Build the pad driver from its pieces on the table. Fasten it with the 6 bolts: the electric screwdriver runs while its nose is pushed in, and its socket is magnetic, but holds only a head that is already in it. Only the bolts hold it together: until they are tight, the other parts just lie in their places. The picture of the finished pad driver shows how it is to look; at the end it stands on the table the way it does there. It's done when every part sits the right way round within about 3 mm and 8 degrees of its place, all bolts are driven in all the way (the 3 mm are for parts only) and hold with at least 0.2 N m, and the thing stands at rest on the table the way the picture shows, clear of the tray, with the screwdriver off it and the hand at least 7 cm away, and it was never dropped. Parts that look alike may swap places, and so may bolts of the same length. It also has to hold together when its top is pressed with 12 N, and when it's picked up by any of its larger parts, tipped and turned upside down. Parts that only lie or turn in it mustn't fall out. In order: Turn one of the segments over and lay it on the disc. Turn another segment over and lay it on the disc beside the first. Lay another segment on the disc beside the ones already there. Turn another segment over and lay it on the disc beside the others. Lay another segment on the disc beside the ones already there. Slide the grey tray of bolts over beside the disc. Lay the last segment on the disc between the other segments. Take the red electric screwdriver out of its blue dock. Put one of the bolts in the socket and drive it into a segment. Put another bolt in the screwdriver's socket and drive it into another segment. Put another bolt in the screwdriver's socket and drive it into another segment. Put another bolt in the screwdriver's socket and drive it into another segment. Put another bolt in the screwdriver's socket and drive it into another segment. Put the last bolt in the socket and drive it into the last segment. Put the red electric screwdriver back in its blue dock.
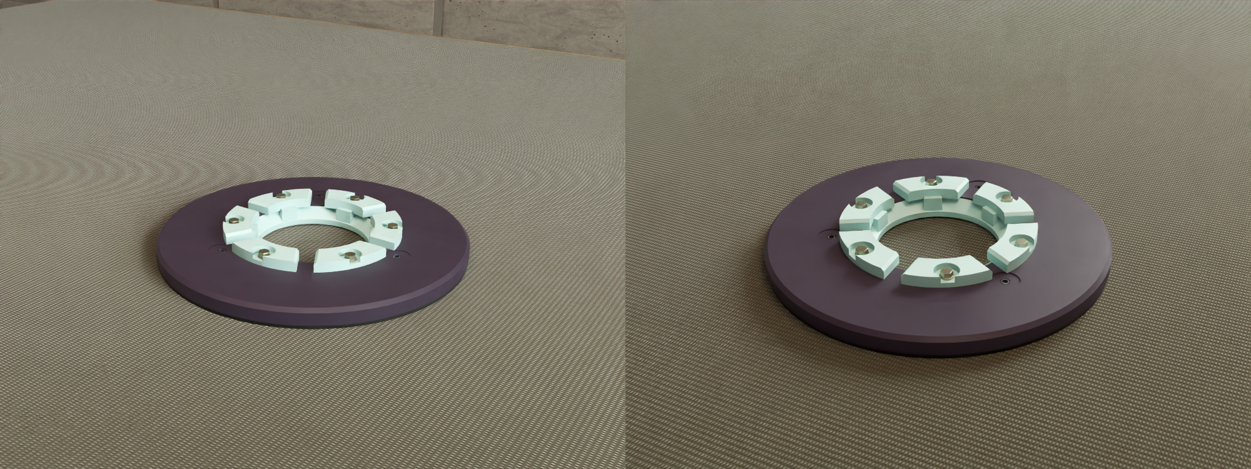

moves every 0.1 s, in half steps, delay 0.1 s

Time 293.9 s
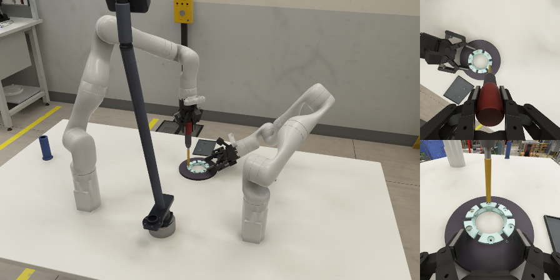C529 R500740616412546490488500599081e608644588 L479693612500600501413500451034e415579582

hold
L501498502
hold
L503498500
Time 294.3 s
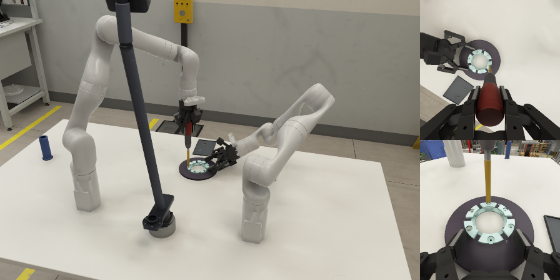C529 R500740616412546490488500599081e608644588 L479693612500600501413500451034e415579582

hold
L503498500
hold
L501500502
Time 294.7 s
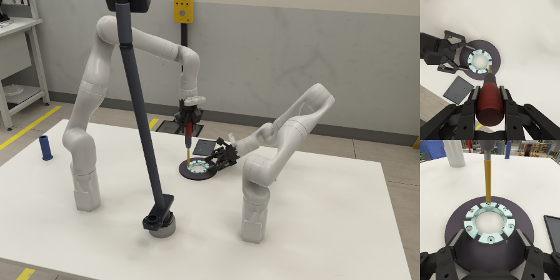C529 R500740616412546490488500599081e608644588 L480693612500600501413500451034e416579583

L498500501
L497502500
L497502500502500499500
hold
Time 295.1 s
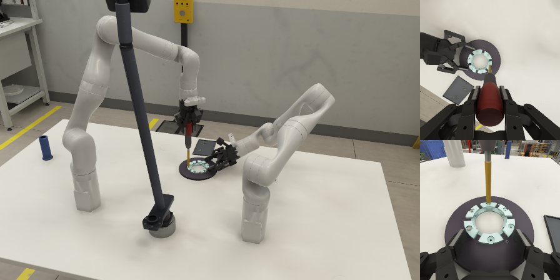C529 R500740616412546490488500599081e608644588 L480693613500600500413500451034e416579583

hold
hold
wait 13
L502500499
L502502499
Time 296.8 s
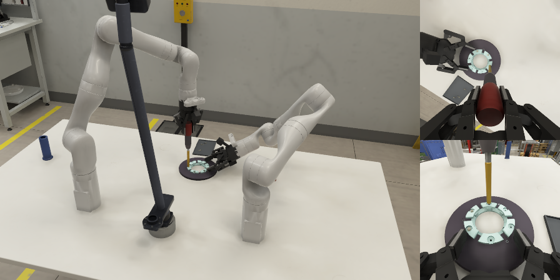C529 R500740616412546490488500599081e608644588 L479694612500600501413501451034e416579583

hold
L496500498
hold
hold
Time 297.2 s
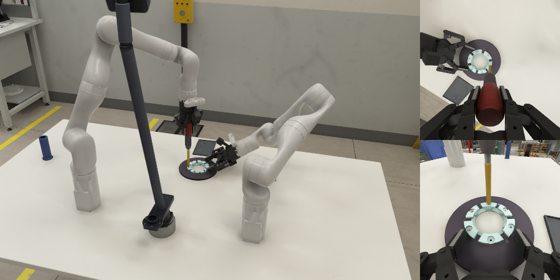C529 R500740616412546490488500599081e608644588 L479694612500600501413501451034e416579582

L502500499
L506500500
L507500502
L504500505
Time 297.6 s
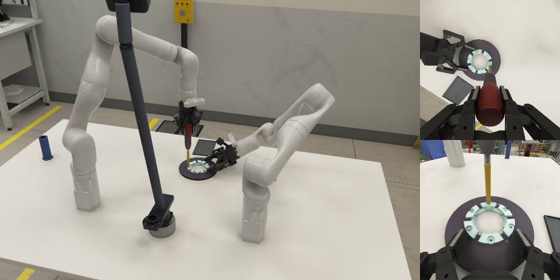C529 R500740616412546490488500599081e608644588 L479694612500600501413501451034e416579582

hold
L497500503
L494500500
L493500498
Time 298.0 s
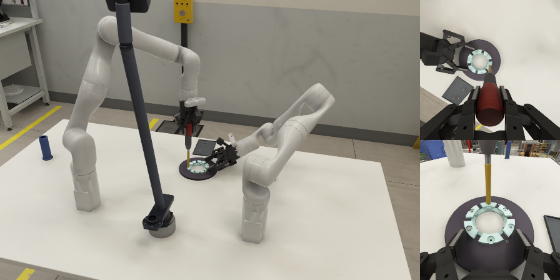C529 R500740616412546490488500599081e608644588 L479694612500600500413500451034e416579583

L494500500
L497500500
L497500500
hold
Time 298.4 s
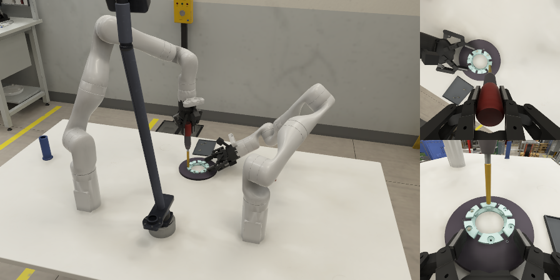C529 R500740616412546490488500599081e608644588 L479694612501600501413501451034e415579582

hold
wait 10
L500502500
L503506500
L503510500
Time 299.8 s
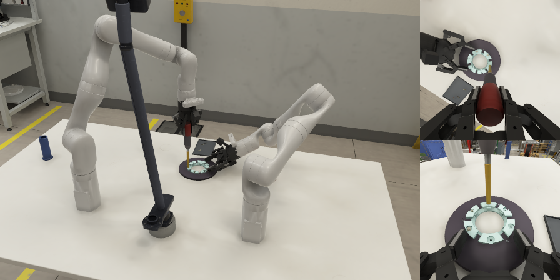C529 R500740616412546490488500599081e608644588 L479694612501600501413502451034e415579582

L503514500
L500514500
L500514500
hold
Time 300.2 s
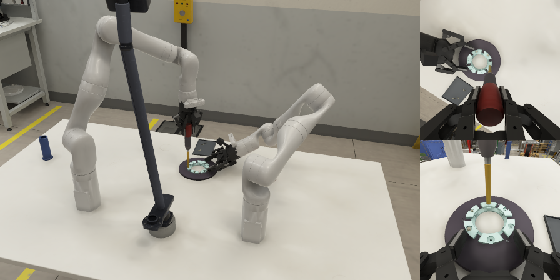C529 R500740616412546490488500599081e608644588 L479695612500600501413501451034e416579583

hold
L500510500
hold
hold
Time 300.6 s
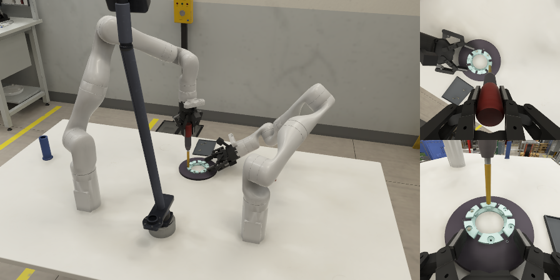C529 R500740616412546490488500599081e608644588 L479695612500600501413501451034e416579583

hold
hold
hold
hold
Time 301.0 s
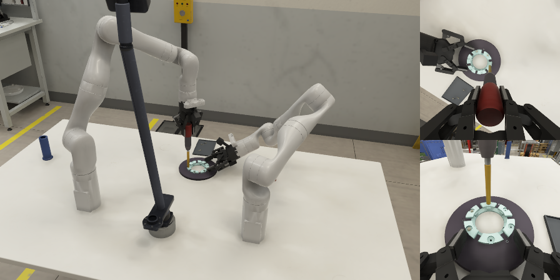C529 R500740616412546490488500599081e608644588 L479695612500600501413501451034e416579583

hold
hold
L500510500
hold
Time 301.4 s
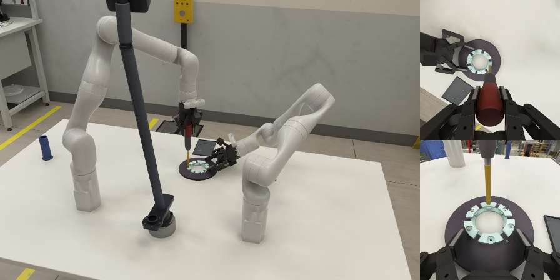C529 R500740616412546490488500599081e608644588 L479695612500600501413501451034e416579583

hold
hold
L500510500
hold
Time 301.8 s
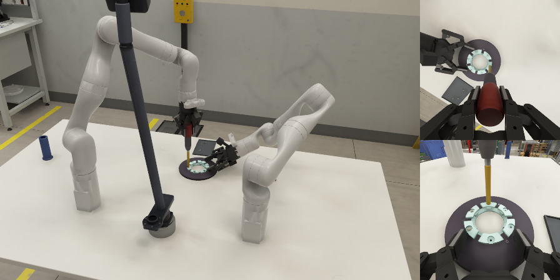C529 R500740616412546490488500599081e608644588 L479696612500600501413501451034e416580583

hold
hold
L498510501
hold
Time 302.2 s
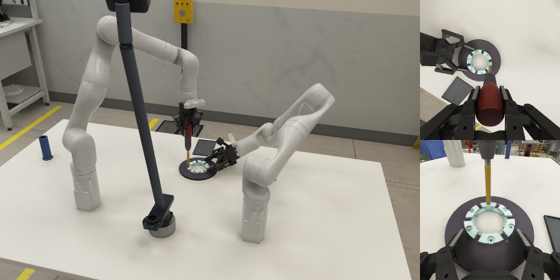C529 R500740616412546490488500599081e608644588 L479696612500600501413501451034e416580583

hold
hold
L500510500
hold
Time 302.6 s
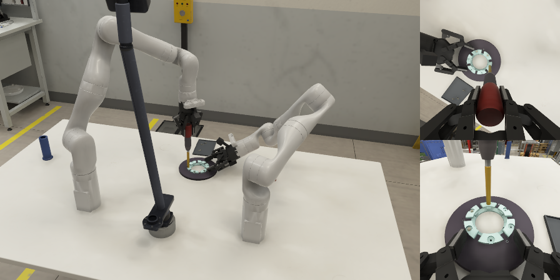C529 R500740616412546490488500599081e608644588 L479696612500600501413501451034e416580583

hold
L500510500
hold
hold
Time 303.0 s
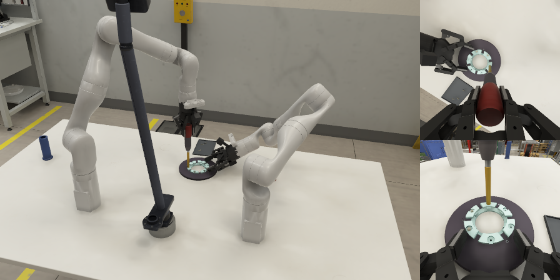C529 R500740616412546490488500599081e608644588 L479696612500600501413501451034e416580583

hold
hold
hold
hold
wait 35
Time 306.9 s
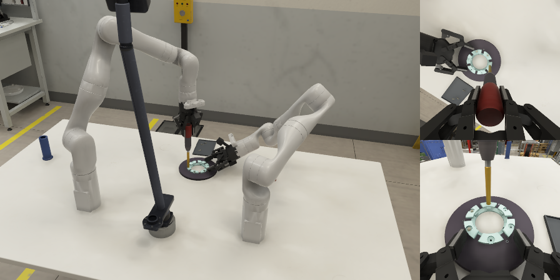C529 R500740616412546490488500599081e608644588 L479696612500600501413501451034e416580583

hold
hold
hold
hold
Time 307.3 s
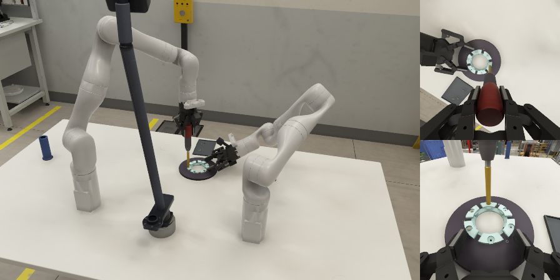C529 R500740616412546490488500599081e608644588 L479696612500600501413501451034e416580583

L500508500
L500504500
L500498500
L500494500
L500488500
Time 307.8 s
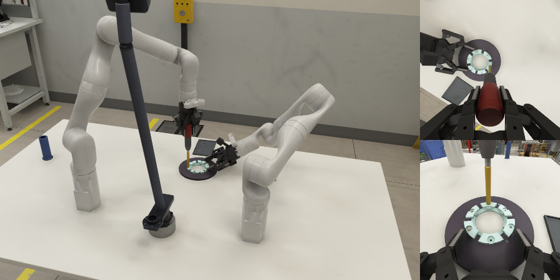C529 R500740616412546490488500599081e608644588 L479695612500600501413501451034e416580583

L498480501
L498468501
L500462500
R504506499499500498505 L502456499
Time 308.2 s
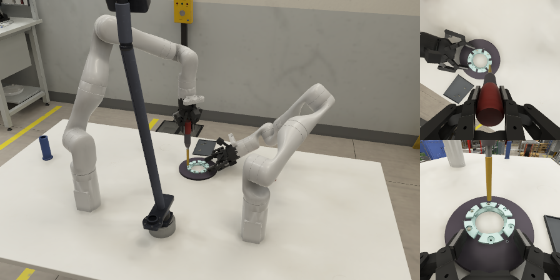C529 R500740616412546490488500599081e608644588 L479691612500600501413501451034e414579582

R513492500 L501440502500496500500
R520474502 L494432505500494500500
R522452510 L485434507500494500500
R517452514495504497500 L478440511500496500500
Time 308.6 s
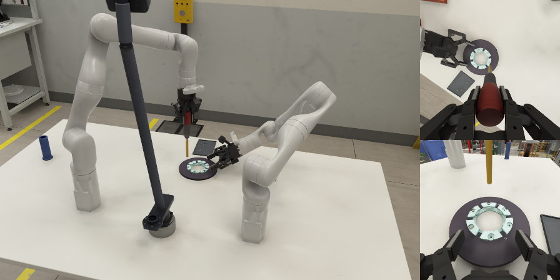C529 R502736617412547490489500599085e608641587 L478679613500600501414501449034e411577579

R511462519481512490500 L470446515498494501500
R502474521469520485500 L463452521500494500500
R497480524465522483500 L455458525500494500500
R498486525463524481500 L445462528500494500500
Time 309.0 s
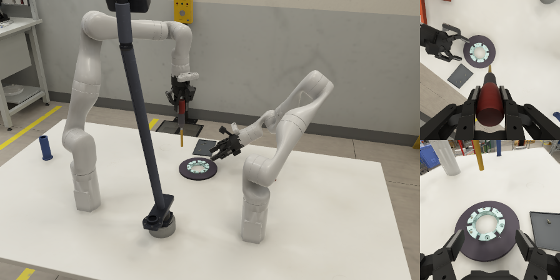C529 R504729621415552491500517599085e603629585 L471668616500600501416501445034e406575577

R492490525465524483500 L438466532500494500500
R489492525467526483460 L439472530
R489496525469526482460 L448480525498496501500
R488496526469526482460 L460484518
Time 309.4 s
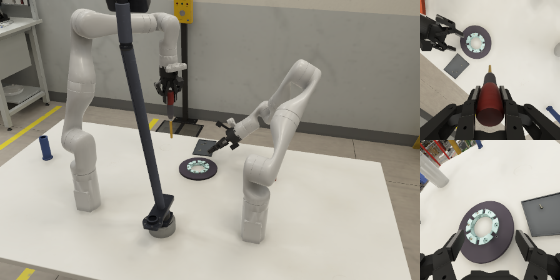C529 R502727627421561492524542587081e587617588 L457661623501600501419501442034e398572573

R487498524470526483460 L473488515501498502500
R487498524471526485460 L484492509
R487500524473528484470
R487500524473528484500
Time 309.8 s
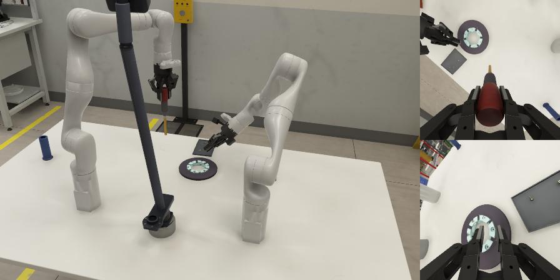C529 R500727632427567492542555572012e577613589 L453660625500600501419501441034e396572572

R485498523474528485500
R487498522476528484500
R488498523476528484500
R488498523477528485500
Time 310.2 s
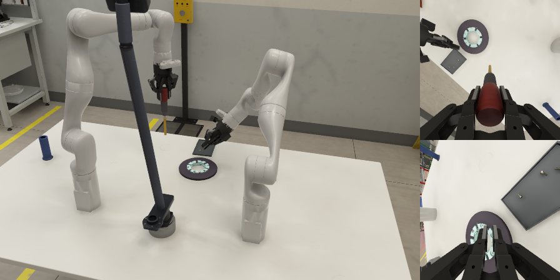C529 R497726636433574493562561550008e565609590 L453660625500600501419500441034e396572572

R491498523480528486500
R488498520480528486500
R488500520479530484500
R488498523480530486500
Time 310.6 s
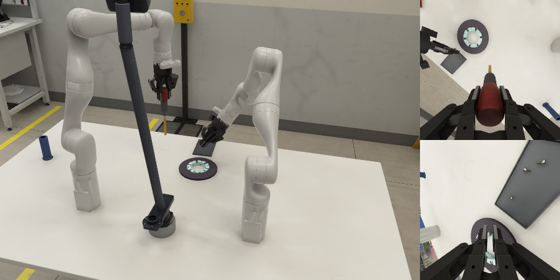C529 R495726641440580494576560525008e554607591 L453660625500600501419500441034e396572572

R488496523480530486500
R488498523483530486500
R488498523483532486500
R492500522483532486500
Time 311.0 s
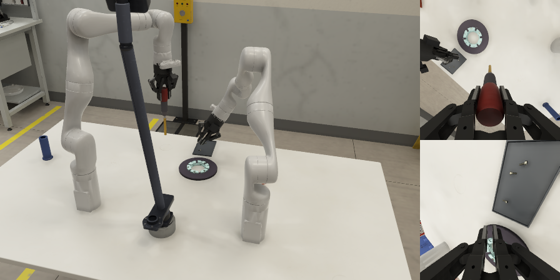C529 R493726646447585495585553498008e544606591 L453660625500600501419500441034e396572572

R493500519483532486500
R492502515484532484500
R492504515484534484500
R493504514486534486500
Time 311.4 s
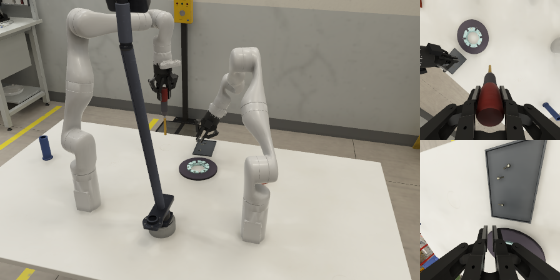C529 R491726650455589496586542471008e534607591 L453660625500600501419500441034e396572572

R495506512486536486500
R493508511486536486500
R493508511487536485500
R495510510487536485500e448510494
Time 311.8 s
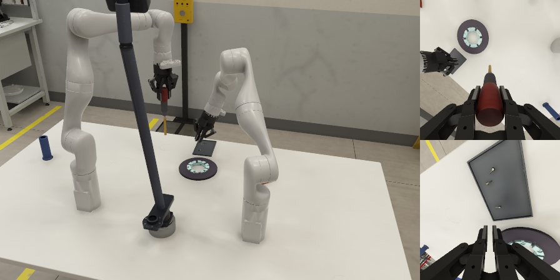C529 R490727652463593496578529445008e525608590 L453660625500600501419500441034e396572572

R495508510488538486500
R496510508490538485500
R496510508490538485500
R495512507491538486500
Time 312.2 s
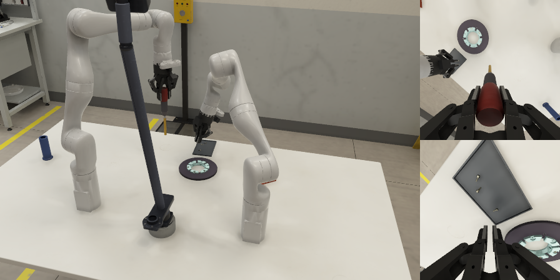C529 R489729654472596498562516423008e515611590 L453660625500600501419500441034e396572572

R500514506493540485500
R498512504493540485500
R497510503494540487500
R500514503496540485500
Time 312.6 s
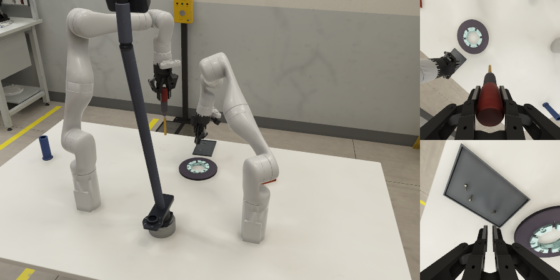C529 R488731655481598499537506407008e506614588 L453660625500600501419500441034e396572572

R500516503496540485500
R498514501496540485500
R501514502497542487500
R500514500500540487500
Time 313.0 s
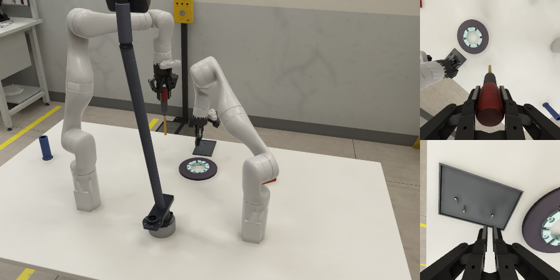C529 R489735656492600500504500400008e496619587 L453660625500600501419500441034e396572572

R501514502500534487500
R501512502499528490500
R501508502499520493500
R500504500500512497500
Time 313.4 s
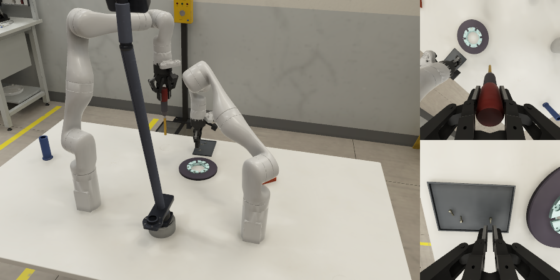C529 R489737656499600500484500401008e491622586 L453660625500600501419500441034e396572572

hold
R503502500
hold
hold
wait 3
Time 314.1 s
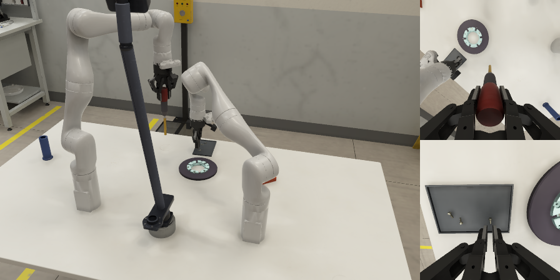C529 R489737656500600500481500402008e490623585 L453660625500600501419501441034e396572572

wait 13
R500502500
R502508499500498500500
R502512499
R502514499500498500500
R500510500
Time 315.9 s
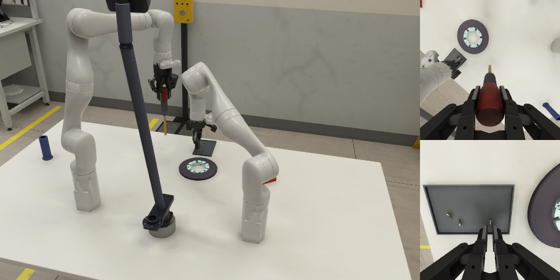C529 R489739656500600500481500402008e490624586 L453660625500600501419501441034e396572572

R500510500
R500510500
R500508500
hold
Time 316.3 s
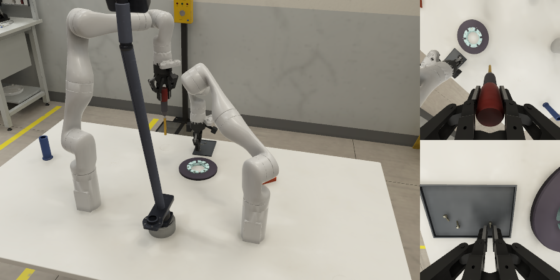C529 R489741656500600500482500402008e490624586 L453660625500600501419501441034e396572572

R499504498
hold
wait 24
R499504498500500500495
hold
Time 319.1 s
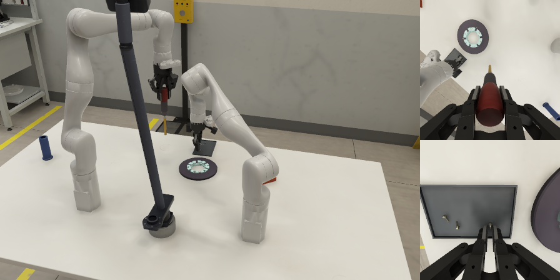C529 R489741656500600501482500402008e490625586 L453660625500600501419501441034e396572572

hold
hold
R500500500500496500500
R499494498500488503500
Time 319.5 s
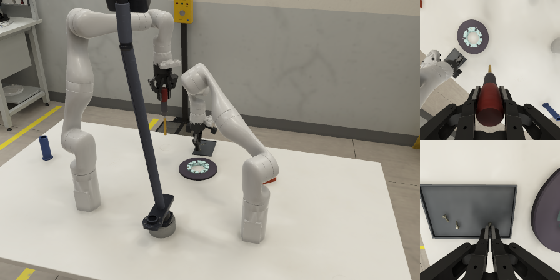C529 R489741656500600501482501402002e489625586 L453660625500600501419501441034e396572572

R500482500499478508500
R501470502500470513500e534472503
R503464500501464517500
R500470494501460517500
